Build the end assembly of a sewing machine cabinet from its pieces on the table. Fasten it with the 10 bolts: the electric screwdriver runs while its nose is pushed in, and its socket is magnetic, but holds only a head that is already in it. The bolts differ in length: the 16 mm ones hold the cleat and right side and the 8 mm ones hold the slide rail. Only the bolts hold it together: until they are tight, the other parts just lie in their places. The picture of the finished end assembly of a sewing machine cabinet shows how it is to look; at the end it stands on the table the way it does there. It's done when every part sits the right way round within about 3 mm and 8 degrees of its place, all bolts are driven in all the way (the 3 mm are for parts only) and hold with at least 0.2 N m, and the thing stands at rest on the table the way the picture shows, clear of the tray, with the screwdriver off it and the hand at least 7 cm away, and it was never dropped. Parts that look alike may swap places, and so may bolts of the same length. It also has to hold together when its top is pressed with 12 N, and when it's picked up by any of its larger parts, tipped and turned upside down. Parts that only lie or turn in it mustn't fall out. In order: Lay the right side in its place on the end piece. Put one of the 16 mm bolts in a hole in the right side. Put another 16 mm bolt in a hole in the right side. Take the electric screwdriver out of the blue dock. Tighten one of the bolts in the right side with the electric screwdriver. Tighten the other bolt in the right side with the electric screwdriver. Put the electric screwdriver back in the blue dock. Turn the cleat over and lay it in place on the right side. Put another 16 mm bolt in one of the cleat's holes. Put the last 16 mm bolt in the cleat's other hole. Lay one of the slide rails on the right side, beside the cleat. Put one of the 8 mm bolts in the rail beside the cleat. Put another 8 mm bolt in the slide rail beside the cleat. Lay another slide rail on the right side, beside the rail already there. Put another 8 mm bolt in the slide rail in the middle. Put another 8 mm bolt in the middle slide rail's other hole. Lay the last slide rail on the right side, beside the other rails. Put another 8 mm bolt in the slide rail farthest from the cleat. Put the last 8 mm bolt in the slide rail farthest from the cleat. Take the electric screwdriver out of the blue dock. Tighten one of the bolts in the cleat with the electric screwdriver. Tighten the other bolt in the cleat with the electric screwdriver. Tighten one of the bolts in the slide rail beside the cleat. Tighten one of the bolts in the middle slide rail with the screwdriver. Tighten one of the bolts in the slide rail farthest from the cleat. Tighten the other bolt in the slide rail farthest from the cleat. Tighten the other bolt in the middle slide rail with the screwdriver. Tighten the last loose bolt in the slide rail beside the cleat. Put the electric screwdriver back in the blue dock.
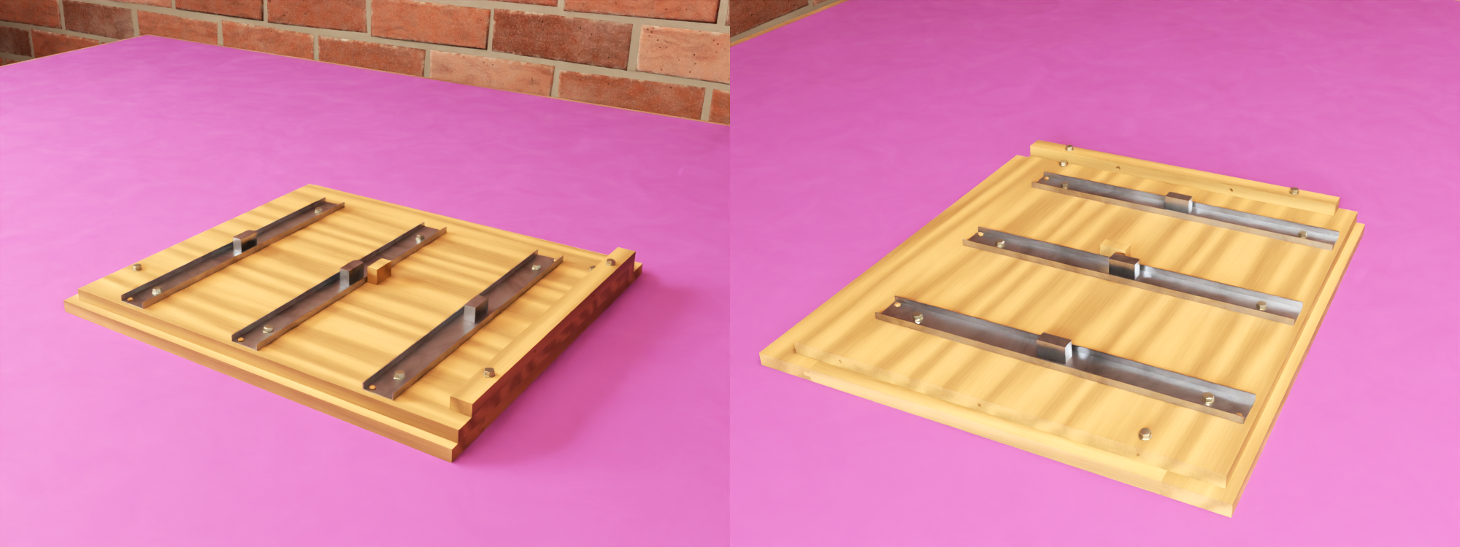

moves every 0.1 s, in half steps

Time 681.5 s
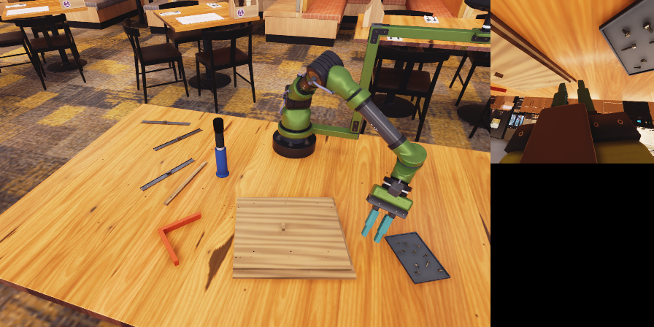C538 R575668383456578454586523455023e545581452

R602510471470520513500
R599512472465518510500
R598514471458516508500
R592514472458514506500e600586507
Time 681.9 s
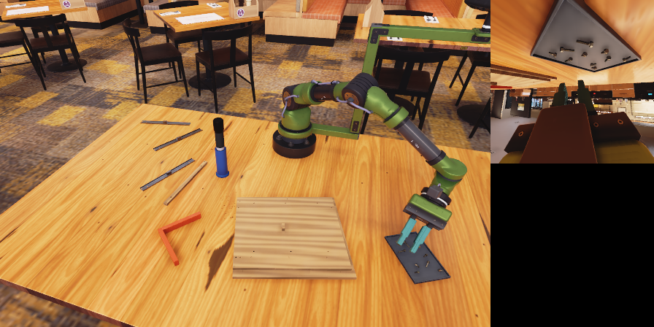C538 R596671377444560443578514439023e571596450

R586514475461510503500
R565512480469506501500
R544508488478504499500
R521502491
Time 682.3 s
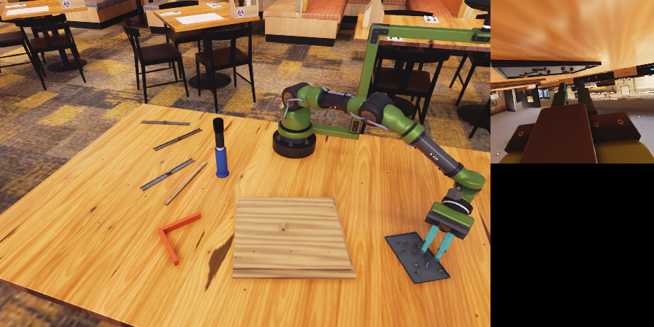C538 R608673374441548435574501433023e585611453

R509500496496500500500
hold
hold
R498500499
hold
